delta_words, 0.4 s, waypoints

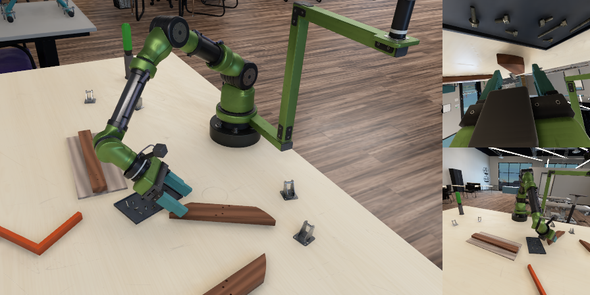R -72 630 750, 76 65 -5, 7 0 100, 66. Camera 674, 2 54 84, 100 -3 0

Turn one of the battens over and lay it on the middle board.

R right 21 down 24 near 3
